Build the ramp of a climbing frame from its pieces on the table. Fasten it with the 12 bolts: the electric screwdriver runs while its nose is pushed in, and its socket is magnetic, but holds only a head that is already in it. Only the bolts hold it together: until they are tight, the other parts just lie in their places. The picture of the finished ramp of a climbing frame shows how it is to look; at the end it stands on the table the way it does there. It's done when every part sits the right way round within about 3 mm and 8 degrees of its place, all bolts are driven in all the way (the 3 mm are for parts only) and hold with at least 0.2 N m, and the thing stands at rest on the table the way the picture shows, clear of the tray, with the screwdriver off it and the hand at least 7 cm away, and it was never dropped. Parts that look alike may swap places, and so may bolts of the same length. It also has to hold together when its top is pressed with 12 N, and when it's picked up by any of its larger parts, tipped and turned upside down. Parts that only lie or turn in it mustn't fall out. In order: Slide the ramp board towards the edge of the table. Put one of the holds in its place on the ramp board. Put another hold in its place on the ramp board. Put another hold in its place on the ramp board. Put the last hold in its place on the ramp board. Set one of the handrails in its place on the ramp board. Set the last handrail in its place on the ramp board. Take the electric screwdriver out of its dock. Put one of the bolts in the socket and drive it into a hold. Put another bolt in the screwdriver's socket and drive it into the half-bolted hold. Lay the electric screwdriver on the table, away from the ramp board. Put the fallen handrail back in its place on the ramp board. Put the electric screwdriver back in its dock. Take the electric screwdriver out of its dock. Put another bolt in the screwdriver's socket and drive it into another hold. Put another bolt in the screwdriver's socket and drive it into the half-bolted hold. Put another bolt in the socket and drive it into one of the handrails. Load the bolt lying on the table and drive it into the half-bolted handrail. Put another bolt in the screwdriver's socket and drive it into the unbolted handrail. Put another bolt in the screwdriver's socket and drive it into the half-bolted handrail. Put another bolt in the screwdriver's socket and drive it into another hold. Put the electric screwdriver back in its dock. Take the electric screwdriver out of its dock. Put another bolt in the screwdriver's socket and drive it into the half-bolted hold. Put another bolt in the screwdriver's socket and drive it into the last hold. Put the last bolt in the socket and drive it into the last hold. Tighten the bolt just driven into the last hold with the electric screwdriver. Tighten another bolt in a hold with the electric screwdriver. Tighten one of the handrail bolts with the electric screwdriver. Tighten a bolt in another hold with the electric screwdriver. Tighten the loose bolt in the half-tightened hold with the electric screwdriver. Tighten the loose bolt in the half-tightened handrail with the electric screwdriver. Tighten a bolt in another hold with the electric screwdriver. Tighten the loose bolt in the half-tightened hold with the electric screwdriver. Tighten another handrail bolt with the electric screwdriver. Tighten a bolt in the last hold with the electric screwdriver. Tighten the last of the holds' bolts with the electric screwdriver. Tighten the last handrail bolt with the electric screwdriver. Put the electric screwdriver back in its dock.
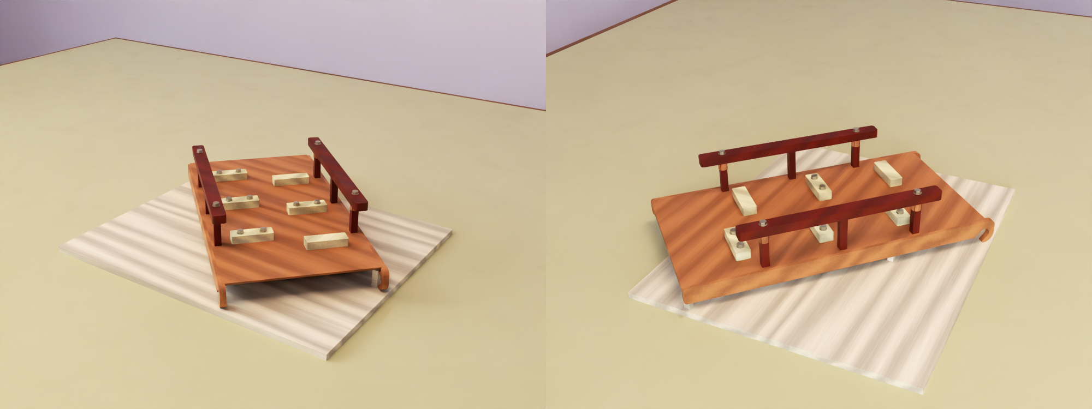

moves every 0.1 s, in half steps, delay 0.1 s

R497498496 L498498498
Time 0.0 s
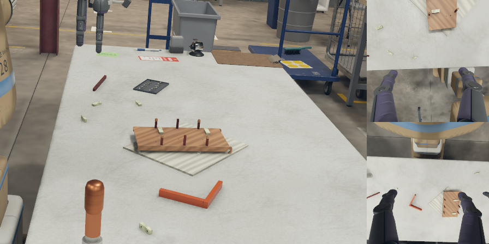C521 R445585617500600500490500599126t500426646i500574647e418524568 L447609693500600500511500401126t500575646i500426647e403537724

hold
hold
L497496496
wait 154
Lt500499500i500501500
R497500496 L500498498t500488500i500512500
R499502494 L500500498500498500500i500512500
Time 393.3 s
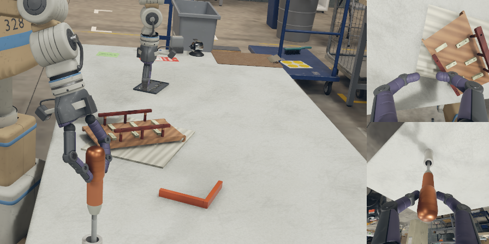C521 R471617499537591480548500588029t500477645i500522645e394551534 L484649713500600501495501400030t500523630i500477631e467558760

R497426505
R497446505
R499468504
R498486502
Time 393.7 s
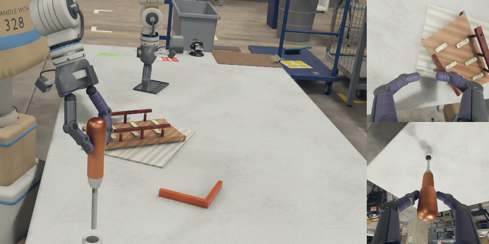C521 R471605499537591480548500588029t500477645i500522645e396544537 L484649713500600501495501400030t500523630i500477631e467558760

hold
hold
hold
R495494505
hold
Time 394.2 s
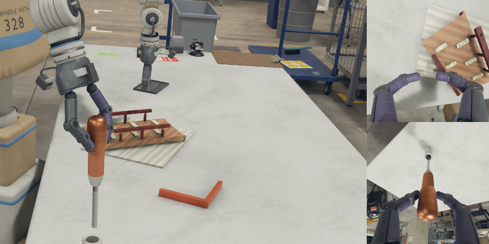C521 R471604499537591480548500588029t500477645i500522645e397544538 L484649713500600501495501400030t500523630i500477631e467558760

R497494505
hold
hold
hold
hold
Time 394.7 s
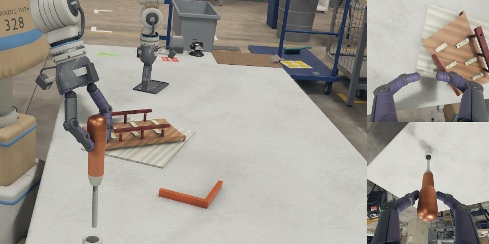C521 R471604499537591480548500588029t500477645i500522645e397544537 L484649713500600501495501400030t500523630i500477631e467558760

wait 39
Rt500522491
hold
hold
hold
hold
hold
hold
hold
hold
hold
hold
hold
hold
hold
hold
hold
hold
hold
hold
B500501500
B498507500
B494516500
L497498507498500500500 B490526500
B487537500
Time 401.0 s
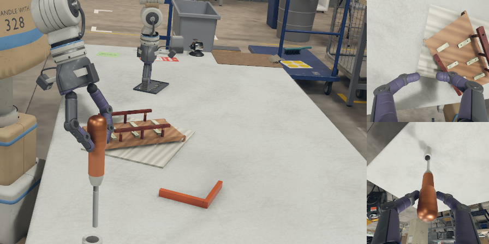C521 R471605501537591480548499588029t500477645i500522645e396544541 L484649716500600501495501400030t500523630i500477631e466558763

B484546500
B481553501
B479558501
B478562501
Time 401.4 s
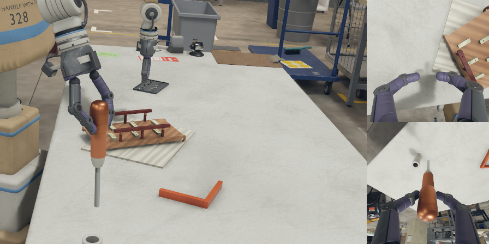C521 R469604521537591480548500588029t500477645i500522645e395544559 L482649735500600500495500400030t500523630i500477631e464558782

B478563500
B477564500
B478561501
B479558501
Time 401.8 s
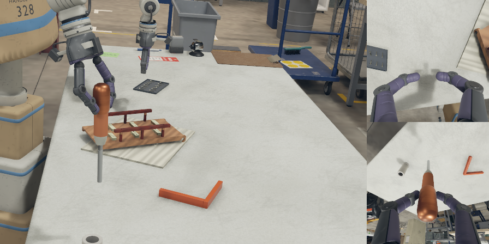C521 R467604548537591480548500588029t500477645i500522645e393544586 L479649762500600500495500400030t500523630i500477631e462558809

B482553501
B484546500
B487535500
B491525500
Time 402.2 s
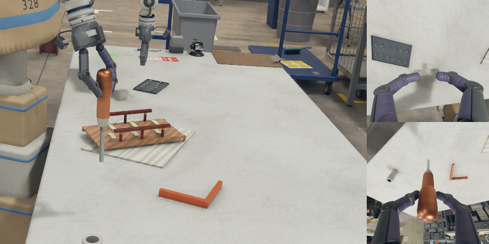C521 R465604572537591480548500588029t500477645i500522645e391544609 L477649786500600500496500400030t500523630i500477631e460558832

B495515500
hold
hold
hold
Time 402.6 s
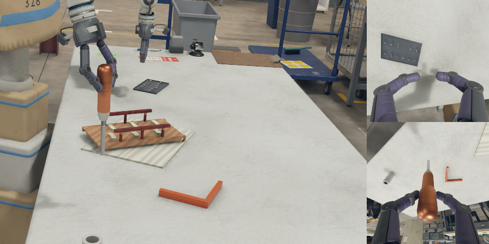C521 R464604579537591480548500588029t500477645i500522645e391544617 L477649793500600500496500400030t500523630i500477631e459558839

hold
hold
Ri500466483
hold
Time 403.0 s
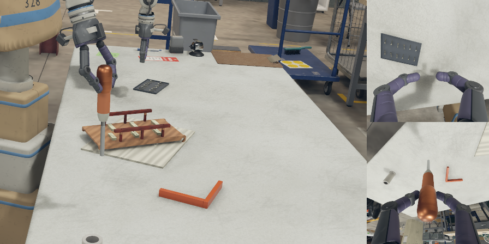C521 R464604578537591480548500588029t500477645i500522645e390544617 L476649793500600500496500400030t500523630i500477631e459558840

hold
hold
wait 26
L499498506
L500500512500502500500e498494500
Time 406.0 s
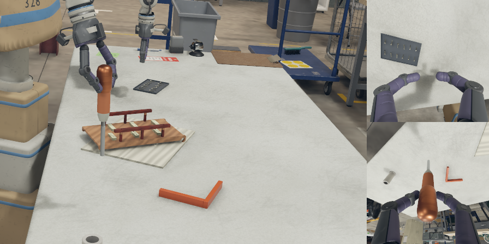C521 R464604578537591480548500588029t500477645i500522645e390544617 L476649793500600500496500400030t500523630i500477631e459558839

L508504529500508500500
L513510546500514500500
L521516567500518500500
Rt500522492 L528522582500522500500
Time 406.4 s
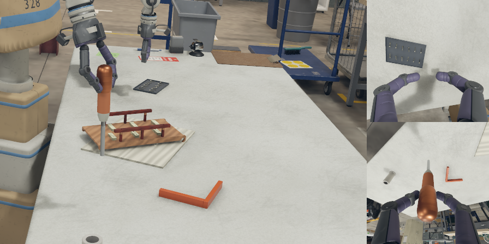C521 R464604578537591480548500588029t500477645i500522645e391544617 L479651800500600500489500401030t500523630i500477631e458558843

L531526588500524498500
L529524586500524498500
Rt500523491 L522518573500520498500
L515510556500516500500
